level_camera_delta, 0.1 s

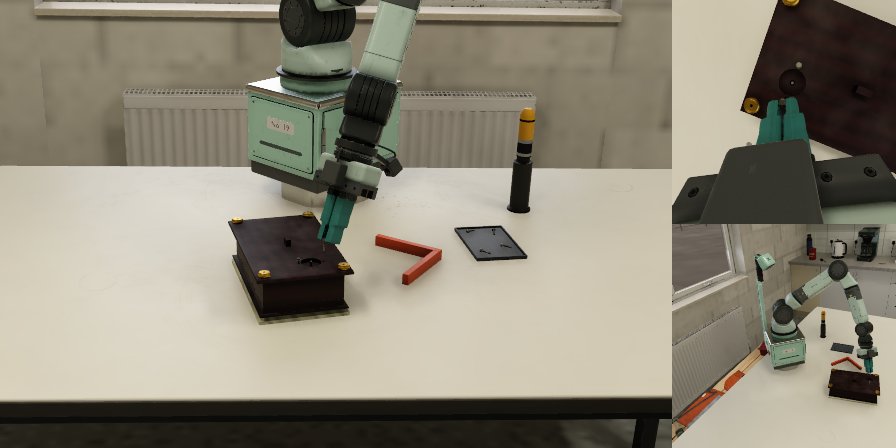R 3 589 1410, -27 92 -29, -74 0 68, 6. Camera 710, 1 38 93, 100 -2 0

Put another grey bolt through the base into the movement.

R499506501500500500494
